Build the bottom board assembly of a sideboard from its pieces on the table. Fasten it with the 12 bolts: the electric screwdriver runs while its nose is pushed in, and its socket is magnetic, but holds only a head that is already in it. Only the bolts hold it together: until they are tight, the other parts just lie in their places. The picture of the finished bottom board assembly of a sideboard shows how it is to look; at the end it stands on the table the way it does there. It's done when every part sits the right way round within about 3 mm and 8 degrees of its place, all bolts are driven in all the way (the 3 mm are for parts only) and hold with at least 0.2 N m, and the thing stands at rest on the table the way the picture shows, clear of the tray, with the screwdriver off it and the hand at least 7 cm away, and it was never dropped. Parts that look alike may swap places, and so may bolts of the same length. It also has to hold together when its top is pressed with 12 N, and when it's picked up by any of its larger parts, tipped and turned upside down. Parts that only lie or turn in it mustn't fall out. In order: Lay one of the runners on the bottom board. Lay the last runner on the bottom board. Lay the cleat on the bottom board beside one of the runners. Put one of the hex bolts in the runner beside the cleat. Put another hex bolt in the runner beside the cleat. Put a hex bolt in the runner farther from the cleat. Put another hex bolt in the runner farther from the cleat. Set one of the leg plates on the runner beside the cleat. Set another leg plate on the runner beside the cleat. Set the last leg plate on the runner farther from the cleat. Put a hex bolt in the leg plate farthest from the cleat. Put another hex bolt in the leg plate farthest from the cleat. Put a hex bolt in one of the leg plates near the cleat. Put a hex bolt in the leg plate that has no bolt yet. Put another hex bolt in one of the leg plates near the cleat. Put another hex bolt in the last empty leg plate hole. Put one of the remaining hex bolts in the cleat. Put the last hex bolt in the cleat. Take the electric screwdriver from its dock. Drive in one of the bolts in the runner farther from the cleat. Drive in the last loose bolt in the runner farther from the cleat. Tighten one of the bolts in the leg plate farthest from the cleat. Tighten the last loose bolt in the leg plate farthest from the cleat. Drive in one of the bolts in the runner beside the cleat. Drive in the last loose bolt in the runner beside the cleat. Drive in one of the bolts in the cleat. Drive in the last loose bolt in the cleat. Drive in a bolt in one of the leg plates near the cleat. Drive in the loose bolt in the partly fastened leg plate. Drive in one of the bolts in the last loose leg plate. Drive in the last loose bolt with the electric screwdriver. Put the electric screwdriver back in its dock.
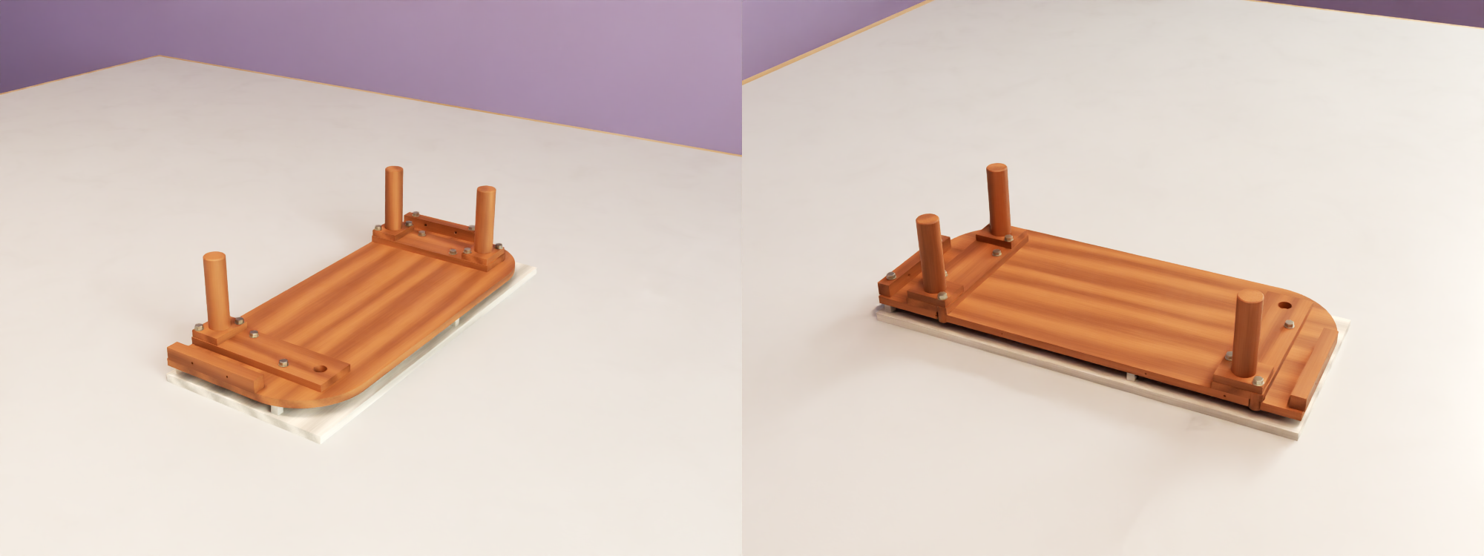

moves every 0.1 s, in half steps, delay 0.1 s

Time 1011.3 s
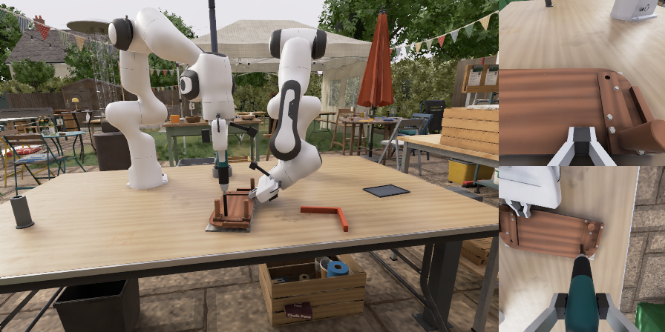C515 R480540437502600500506500400031e405437515 L500584478415552510513500599000e551447514

hold
R502500499
R502500499500500500500
hold
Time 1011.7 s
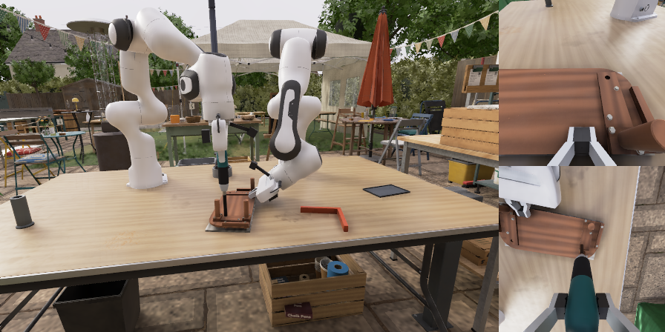C515 R480540437502600500506500400031e405437515 L500584478415552510513500599000e551447514

R501502502
hold
R501504502
R500506500
